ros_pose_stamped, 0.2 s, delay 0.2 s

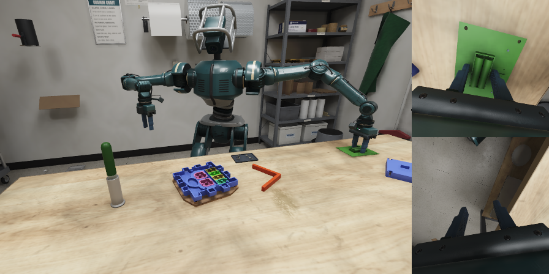R 349 -291 140, 0 0 -100, 48 88 0, 52. L 93 756 21, 0 0 -100, -90 -44 0, 44. Base. Camera 1244 329 466, -89 -30 -35, -31 95 -2
right_pose: {position: {x: 0.3493, y: -0.2909, z: 0.1397}, orientation: {x: -0.247, y: -0.969, z: 0.002, w: 0.000}}
right_gripper: {position: 0.0516}
left_pose: {position: {x: 0.0928, y: 0.7562, z: 0.0215}, orientation: {x: -0.848, y: 0.530, z: 0.001, w: 0.002}}
left_gripper: {position: 0.0435}
base: {forward: 0.0000, left: 0.0000, turn_left: 0.000}

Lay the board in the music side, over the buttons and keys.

left_pose: {position: {x: 0.0928, y: 0.7560, z: 0.0203}, orientation: {x: -0.848, y: 0.530, z: 0.001, w: 0.002}}
left_gripper: {position: 0.0035}
base: {forward: 0.0001, left: -0.0001, turn_left: 0.000}
